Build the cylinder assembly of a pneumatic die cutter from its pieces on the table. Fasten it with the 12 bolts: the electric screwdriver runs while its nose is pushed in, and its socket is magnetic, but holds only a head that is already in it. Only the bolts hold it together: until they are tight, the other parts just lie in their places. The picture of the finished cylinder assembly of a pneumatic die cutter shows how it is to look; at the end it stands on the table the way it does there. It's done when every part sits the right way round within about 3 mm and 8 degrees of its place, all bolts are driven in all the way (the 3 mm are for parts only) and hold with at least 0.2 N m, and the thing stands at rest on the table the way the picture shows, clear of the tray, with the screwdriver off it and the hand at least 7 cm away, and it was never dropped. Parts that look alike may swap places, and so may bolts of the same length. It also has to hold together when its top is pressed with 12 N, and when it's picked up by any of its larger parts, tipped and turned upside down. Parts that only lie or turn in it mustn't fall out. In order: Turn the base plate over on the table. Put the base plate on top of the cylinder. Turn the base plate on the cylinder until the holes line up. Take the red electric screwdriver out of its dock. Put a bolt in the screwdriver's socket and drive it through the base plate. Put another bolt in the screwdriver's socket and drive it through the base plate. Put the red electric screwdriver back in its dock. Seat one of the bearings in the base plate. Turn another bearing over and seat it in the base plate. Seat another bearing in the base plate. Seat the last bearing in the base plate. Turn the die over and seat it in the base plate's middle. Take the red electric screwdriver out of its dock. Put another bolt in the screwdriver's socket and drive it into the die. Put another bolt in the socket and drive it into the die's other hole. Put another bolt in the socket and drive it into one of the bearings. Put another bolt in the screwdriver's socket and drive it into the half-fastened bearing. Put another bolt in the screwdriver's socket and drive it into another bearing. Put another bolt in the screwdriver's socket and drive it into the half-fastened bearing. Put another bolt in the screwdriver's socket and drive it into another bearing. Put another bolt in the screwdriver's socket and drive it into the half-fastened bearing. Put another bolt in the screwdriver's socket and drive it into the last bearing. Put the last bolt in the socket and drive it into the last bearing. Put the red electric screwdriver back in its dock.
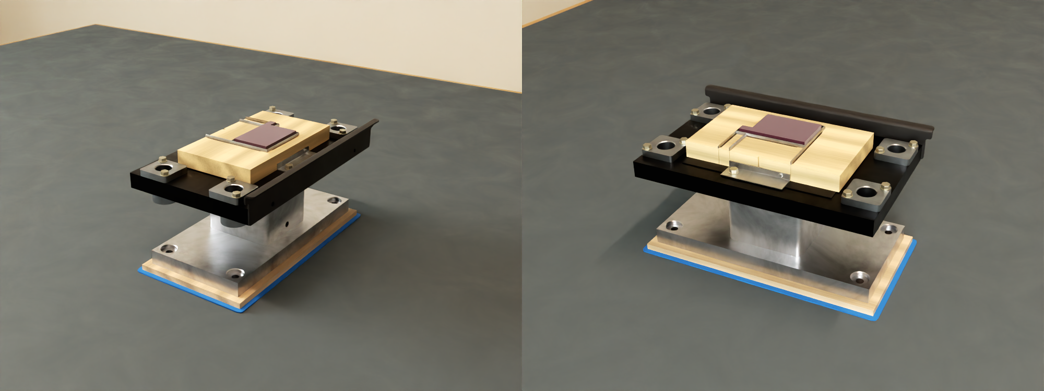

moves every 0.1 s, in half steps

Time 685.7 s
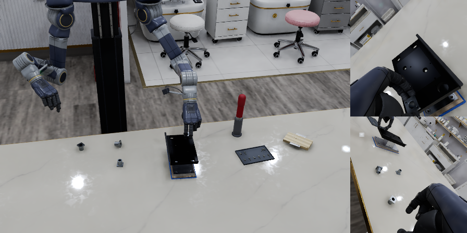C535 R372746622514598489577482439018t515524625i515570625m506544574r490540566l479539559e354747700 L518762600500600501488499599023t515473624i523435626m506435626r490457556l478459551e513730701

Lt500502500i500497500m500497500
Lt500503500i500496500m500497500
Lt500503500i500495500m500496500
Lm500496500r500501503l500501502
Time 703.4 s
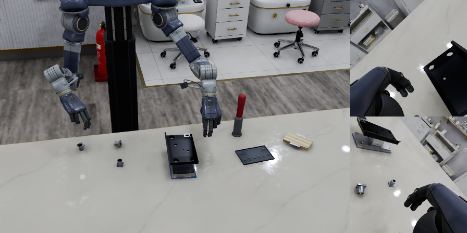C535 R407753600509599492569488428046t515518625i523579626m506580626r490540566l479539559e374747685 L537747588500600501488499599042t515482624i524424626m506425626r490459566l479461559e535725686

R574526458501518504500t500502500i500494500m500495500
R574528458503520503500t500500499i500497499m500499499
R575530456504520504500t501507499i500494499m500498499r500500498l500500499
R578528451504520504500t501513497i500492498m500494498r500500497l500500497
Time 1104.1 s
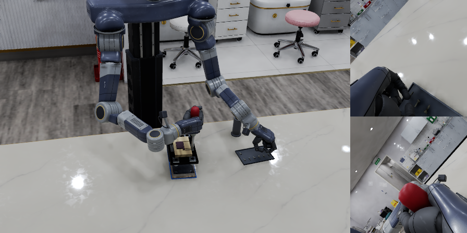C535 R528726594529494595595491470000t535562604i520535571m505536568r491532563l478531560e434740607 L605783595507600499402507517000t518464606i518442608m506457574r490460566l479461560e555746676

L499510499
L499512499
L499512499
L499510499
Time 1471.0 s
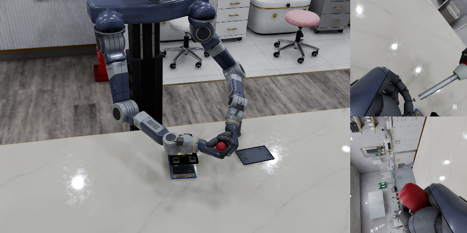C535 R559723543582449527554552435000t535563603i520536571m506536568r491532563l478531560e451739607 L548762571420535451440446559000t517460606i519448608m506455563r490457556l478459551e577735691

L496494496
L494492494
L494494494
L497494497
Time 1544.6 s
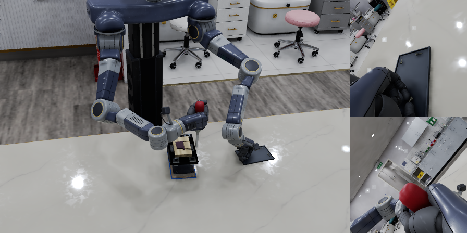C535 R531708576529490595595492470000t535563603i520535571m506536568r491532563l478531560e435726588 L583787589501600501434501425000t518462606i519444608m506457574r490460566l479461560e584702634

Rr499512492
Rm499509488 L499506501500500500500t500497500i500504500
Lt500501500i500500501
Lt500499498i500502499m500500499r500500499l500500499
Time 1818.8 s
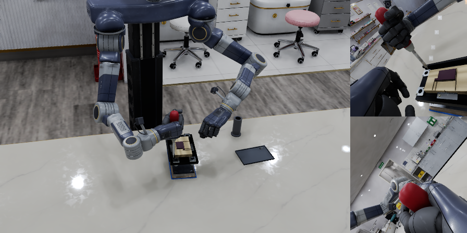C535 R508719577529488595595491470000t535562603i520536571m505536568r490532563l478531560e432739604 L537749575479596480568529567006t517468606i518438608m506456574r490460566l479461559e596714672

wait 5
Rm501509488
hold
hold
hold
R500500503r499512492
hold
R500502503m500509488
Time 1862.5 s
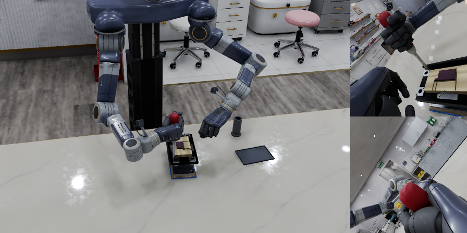C535 R508722577529488595595491470000t535562603i520536571m505536568r490533563l478531560e432739604 L537749575479596480568529567006t517468606i518438608m506456574r490460566l479461559e596714672

hold
hold
R500498503m501509488
hold
R497498506r499511491
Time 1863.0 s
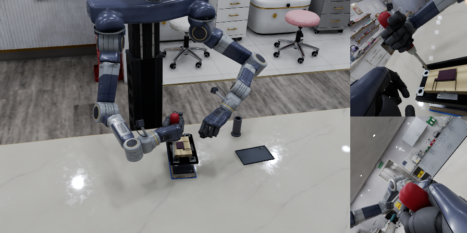C535 R508722577529488595595491470000t535562603i520536571m506536568r490533563l478531560e432739604 L537749575479596480568529567006t517468606i518438608m506456574r490460566l479461559e596714672

hold
R496498504
R496498501
R496498499
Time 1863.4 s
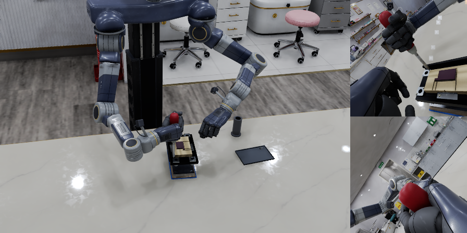C535 R508722577529489595595491470000t535562603i520536571m506536568r491532563l478531560e431739604 L537749575479596480568529567006t517468606i518438608m506456574r490460566l479461559e596714672

R497498497m500509488
R500498500
R501498501i502509484
R503498503
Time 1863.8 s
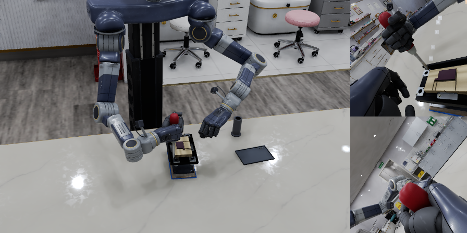C535 R508722577529488595595491470000t535562603i520536571m506536568r491532563l478531560e432738603 L537749575479596480568529567006t517468606i518438608m506456574r490460566l479461559e596714672

R501500504
R500498506
R499498504m499509488r499512492
R496498504
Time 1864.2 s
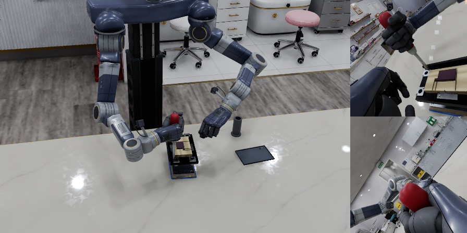C535 R508722577529488595595491470000t535562603i519536571m505536568r491532563l478531560e432739604 L537749575479596480568529567006t517468606i518438608m506456574r490460566l479461559e596714672

hold
R496498501i503509484
hold
hold
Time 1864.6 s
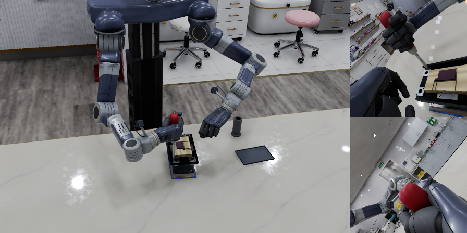C535 R508722577529488595595491470000t535562603i520536571m505536568r491533563l478531560e432739604 L537749575479596480568529567006t517468606i518438608m506456574r490460566l479461559e596714672

R499500504
Rm500509488
hold
hold
hold
hold
hold
Rm501509488r499511491
hold
hold
hold
hold
hold
Ri502510484m500509488
hold
hold
hold
hold
Rm499509488
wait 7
Rm500509488
hold
hold
Rr499512492
hold
hold
hold
Rm501509488
hold
hold
hold
hold
hold
Rm500509488
Rr498511491
hold
hold
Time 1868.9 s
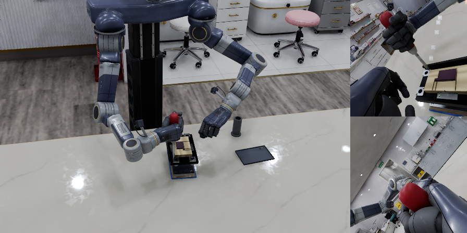C535 R508722577529489595595491470000t535562603i520536571m505536568r491532563l478531560e432739604 L537749575479596480568529567006t517468606i518438608m506456574r490460566l479461559e596714672

hold
Rm499509488
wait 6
Rm500509488
Rr499512492
hold
hold
hold
hold
Rm501509488
hold
hold
hold
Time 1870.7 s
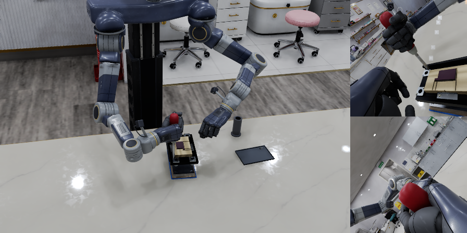C535 R508722577529489595595491470000t535562603i520536571m506536568r491533563l478531560e432739604 L537749575479596480568529567006t517468606i518438608m506456574r490460566l479461559e596714672

Rr499511491
hold
Rm500509488
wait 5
Rm499509488
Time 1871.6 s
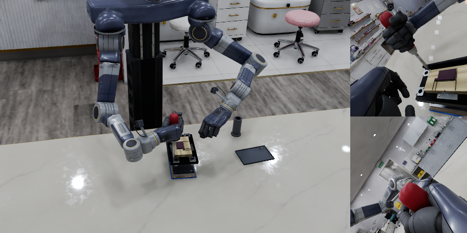C535 R508722577529489595595491470000t535562603i520536571m506536568r491532563l478531560e432739604 L537749575479596480568529567006t517468606i518438608m506456574r490460566l479461559e596714672

R500500503
R500506503
R499512504
R499514504
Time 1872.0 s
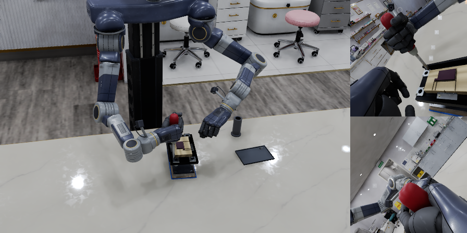C535 R508723578529490595595490470000t535562603i520536571m505536568r491532563l478531560e432739604 L537749575479596480568529567006t517468606i518438608m506456574r490460566l479461559e596714672

R500512503
hold
R499510501m500509488
R499512501
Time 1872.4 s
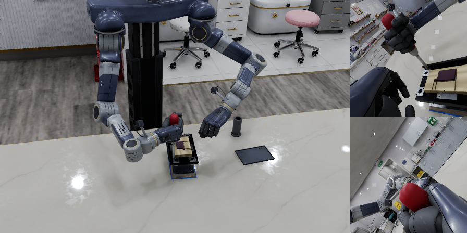C535 R508724578529491595595490471000t535562603i520536571m505536568r491532563l478531560e432739604 L537749575479596480568529567006t517468606i518438608m506456574r490460566l479461559e596714672

Rr499512492
hold
hold
hold
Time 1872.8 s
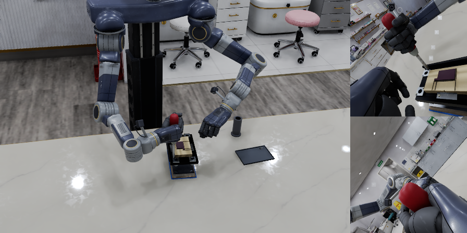C535 R508724578529491595595490471000t535562603i520536571m505536568r491533563l478531560e432739604 L537749575479596480568529567006t517468606i518438608m506456574r490460566l479461559e596714672

hold
Re525508514
hold
R500510500
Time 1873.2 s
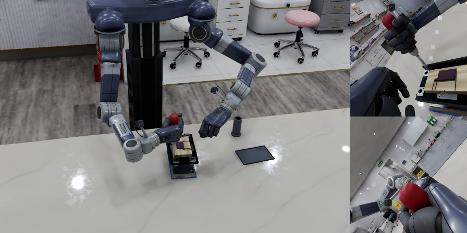C535 R508724578529491595595490470000t535562603i520536571m505536568r491533563l478531560e435740606 L537749575479596480568529567006t517468606i518438608m506456574r490460566l479461559e596713672

hold
L497500500
Rr498511491
R500510500
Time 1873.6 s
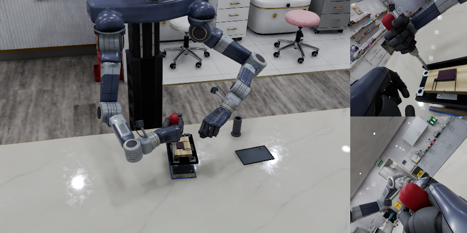C535 R508724578529491595595490471000t535562603i520536571m505536568r491532563l478531560e435740606 L537749575479596480568529567006t517468606i518438608m506456574r490460566l479461559e596714672

hold
hold
hold
R499510501m500509488
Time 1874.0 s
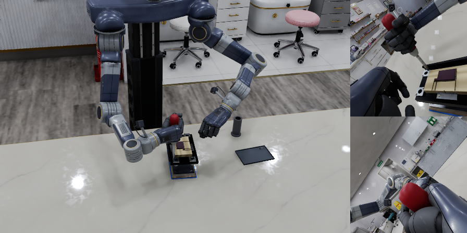C535 R508724578529491595595491470000t535562603i520536571m505536568r491532563l478531560e435740606 L537749575479596480568529567006t517468606i518438608m506456574r490460566l479461559e596714672

hold
hold
hold
R499510499
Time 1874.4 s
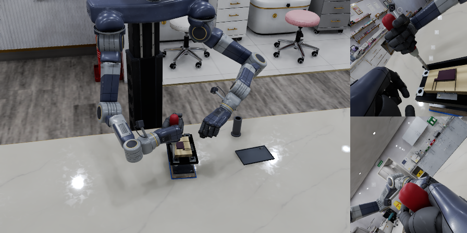C535 R508724578529491595595490471000t535562603i520536571m506536568r491532563l478531560e435740606 L537749575479596480568529567006t517468606i518438608m506456574r490460566l479461559e596714672

hold
Ri503509484
R500510500
hold
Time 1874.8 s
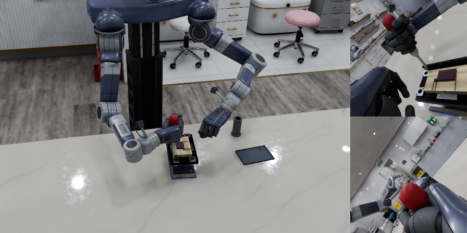C535 R508725578529491595595490471000t535562603i520536571m506536568r491532563l478531560e435740606 L537749575479596480568529567006t517468606i518438608m506456574r490460566l479461559e596714672

R499510501
hold
R499512501
hold
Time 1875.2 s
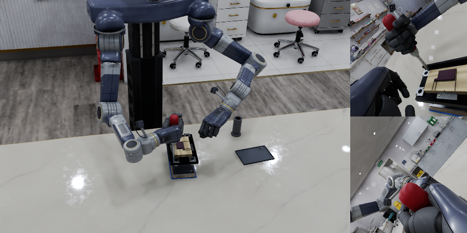C535 R508725578529491595595490471000t535562603i520536571m506536568r491532563l478531560e435740606 L537749575479596480568529567006t517468606i518438608m506456574r490460566l479461559e596714672

hold
hold
Rr499512492
hold
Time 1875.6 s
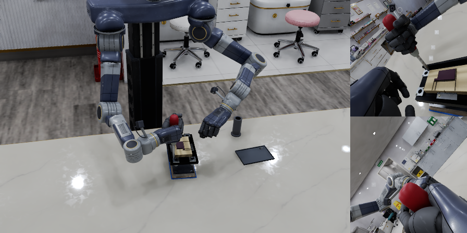C535 R508725578529491595595490471000t535562603i520536571m506536568r491532563l478531560e435740606 L537749575479596480568529567006t517468606i518438608m506456574r490460566l479461559e596714672

hold
hold
hold
R500510500
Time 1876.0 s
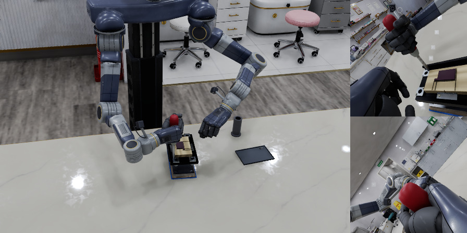C535 R508725578529491595595490471000t535562603i520536571m506536568r491533563l478531560e435740606 L537749575479596480568529567006t517468606i518438608m506456574r490460566l479461559e596714672

R500512500i502510484
Rr499511491
hold
hold
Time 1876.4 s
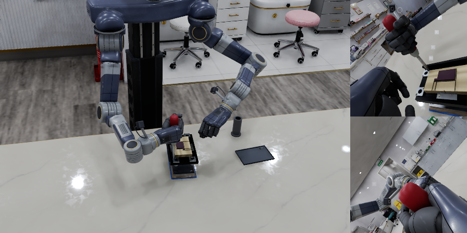C535 R508725578528491596595490471000t535562603i520536571m506536568r491532563l478531560e435740605 L537749575479596480568529567006t517468606i518438608m506456574r490460566l479461559e596714672

hold
hold
hold
hold
hold
hold
hold
hold
Rr498512492
Ri502510485
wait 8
Ri503510485
hold
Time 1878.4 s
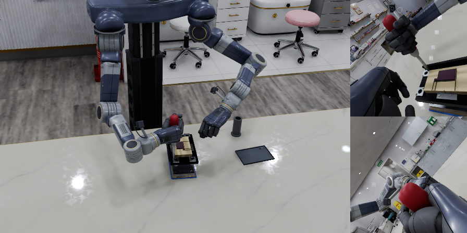C535 R508725578529491595595490471000t535562603i520536571m505536568r491532563l478531560e435740606 L537749575479596480568529567006t517468606i518438608m506456574r490460566l479461559e596714672

hold
hold
hold
Rr499511491
hold
hold
hold
hold
hold
Rm499509489
hold
hold
hold
hold
hold
hold
Rr498511492
Ri502510484
hold
Rm500509488
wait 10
Li500501501
Lt501496496i499502506
Rr499511491 Lt502491488i498506514
Lt503489480i499511514
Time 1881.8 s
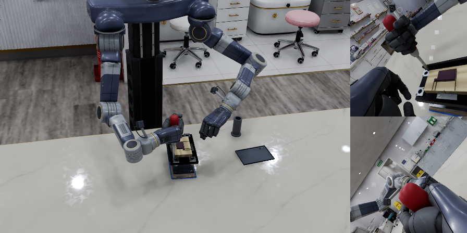C535 R508725578529491595595490471000t535562603i520536571m505536568r491532563l478531560e435740606 L537749575479596480568529567000t519461599i516441620m507456574r490460566l479461559e596714672

Lt503492481i500512508l499500500
Lt501496489
Lt501499493
Ri503510485
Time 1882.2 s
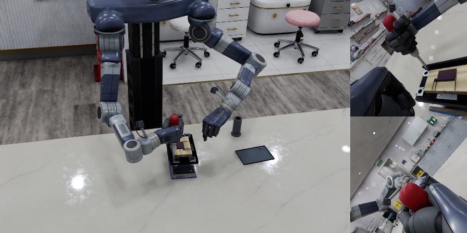C535 R508725578529491595595490471000t535562603i520536571m505536568r491532563l478531560e435740606 L537749575479596480568529567000t521456582i517451625m506456574r490459566l478461559e596714672

Li500502500
Rl500509490
Lt500500499i500501500
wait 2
Rl500509489 L501500501
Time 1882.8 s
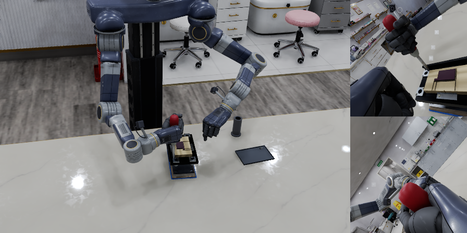C535 R508725578529491595595490471000t535562603i520536571m505536568r491532563l478531560e435740606 L537749575479596480568529567000t521456580i517452624m506456574r490459566l478461559e596714672

L508504506
L520510511501502499500e504496513
Rr499512492 L540518520504502496500
L555526527506500494500
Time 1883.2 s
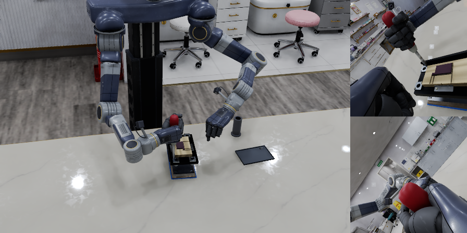C535 R508725578529491595595490471000t535562603i520536571m505536568r491532563l478531560e435740606 L542751578481596481570527567000t521456580i517452624m506456574r490459566l478461559e597713675

L569532533507500493500
Ri502510484 L576534537509502492500e504496538
L579534540509502492500
L579534543509502492500
